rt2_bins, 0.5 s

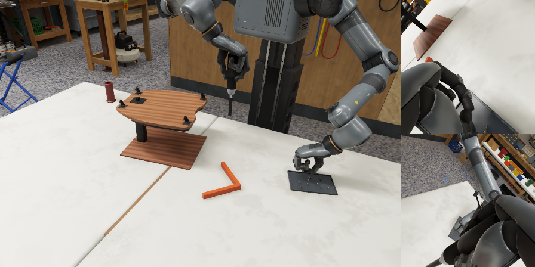R 481 109 1088, -3 5 -100, -55 84 6, 19, tips 17 26 123, 25 63 124, 6 60 124, -14 43 57. L 395 374 785, 7 3 -100, -20 98 2, 0, tips 17 -40 107, 24 -51 109, 6 -44 66, -13 -42 59. Base. Camera 1202 561 1406, -66 -53 -54, -63 77 2

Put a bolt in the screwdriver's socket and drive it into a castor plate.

0 128 128 128 128 128 128 244 128 128 128 128 128 128 128 128 128 128 128 128 147 97 142 91 85 110 255 128 128 128 128 128 128 128 128 128 128 128 128 128 128 128
